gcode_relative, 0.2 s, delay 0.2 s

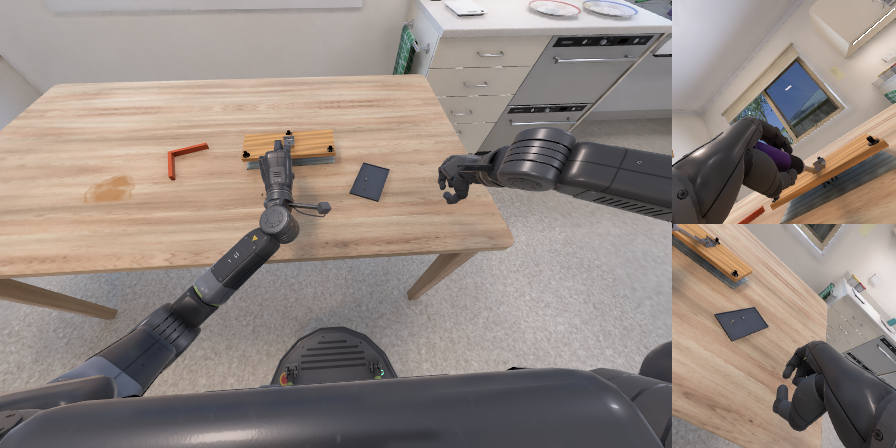R 440 -286 143, 0 0 -100, 100 0 0, 2, tips 18 34 107, 18 60 108, 7 43 74, -10 40 66, -21 39 60. L 598 103 129, 86 8 -51, -51 -3 -86, 22, tips 15 -26 124, 24 -62 125, 5 -65 124, -10 -43 56, -22 -42 50. Base. Head -3 53. Camera 105 -6 561, 54 -3 -84, -6 -100 0

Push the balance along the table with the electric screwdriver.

T1 G91 G1 X0.4 Y-0.1 Z-0.2 A0.0 B0.0 C0.0 S2.7
T2 G91 G1 X0.3 Y0.1 Z-0.2 A0.0 B0.0 C0.0 S7.2
